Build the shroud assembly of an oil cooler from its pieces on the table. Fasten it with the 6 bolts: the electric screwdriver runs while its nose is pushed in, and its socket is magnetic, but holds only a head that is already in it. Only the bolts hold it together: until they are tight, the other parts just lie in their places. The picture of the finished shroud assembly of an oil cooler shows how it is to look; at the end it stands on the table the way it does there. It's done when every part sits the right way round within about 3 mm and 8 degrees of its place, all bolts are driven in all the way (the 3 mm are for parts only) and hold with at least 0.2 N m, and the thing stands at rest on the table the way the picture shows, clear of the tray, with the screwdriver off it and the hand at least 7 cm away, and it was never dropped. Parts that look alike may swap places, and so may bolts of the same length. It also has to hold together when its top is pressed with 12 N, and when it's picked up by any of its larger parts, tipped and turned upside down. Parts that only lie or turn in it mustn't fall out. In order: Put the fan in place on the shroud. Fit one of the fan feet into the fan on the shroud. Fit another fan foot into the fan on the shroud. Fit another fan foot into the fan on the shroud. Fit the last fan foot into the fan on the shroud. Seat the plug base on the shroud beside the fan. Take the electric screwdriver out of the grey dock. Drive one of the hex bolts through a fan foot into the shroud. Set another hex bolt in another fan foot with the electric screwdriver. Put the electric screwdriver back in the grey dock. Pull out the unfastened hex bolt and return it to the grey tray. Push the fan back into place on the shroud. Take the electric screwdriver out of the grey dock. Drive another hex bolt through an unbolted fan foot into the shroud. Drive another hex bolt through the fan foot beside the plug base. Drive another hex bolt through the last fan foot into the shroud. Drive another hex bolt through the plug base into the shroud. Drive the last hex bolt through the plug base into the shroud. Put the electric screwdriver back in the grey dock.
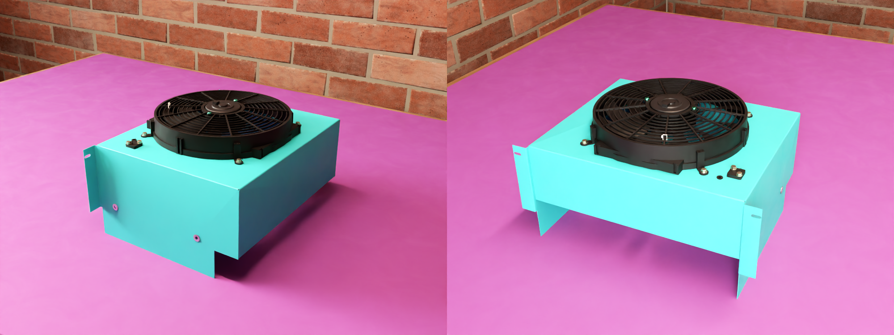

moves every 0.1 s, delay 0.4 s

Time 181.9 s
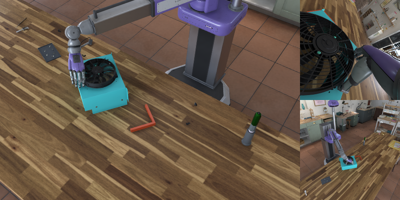C550 R406796535485599498528502404093t515490621i521607617m504605622r488603619l472600599e425744573

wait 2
R501500501
R501501501
R500502501
R500502501t500503500i500494502
Rt500501500i500499500
Rt500499500i500501500m500501500r500501500
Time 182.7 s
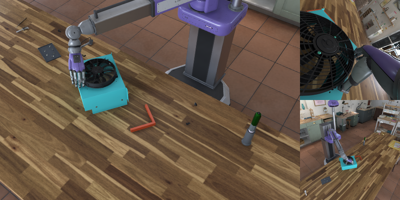C550 R406797535485599498528502404093t515490621i521607617m504605622r488603619l472600599e425745573

Rl500501500
Rt500499499i500500499m500502499r500502500l500501499
Rt500498499i500501499r500502500l500502499
Rt499496498i500504497m500505497r500504498l500504498
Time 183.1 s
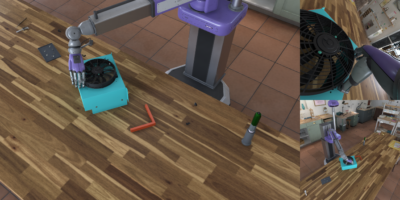C550 R406798535485599498528502404093t515489621i521609616m504605622r488603619l472600599e425745573

Rt498495497i500504497m500507496r500506497l500504497
Rt498495497i500502498m500506497r500508496l500505497
Rt499497499m500503499r500506496l500505497
R500498500t502498499l500504497
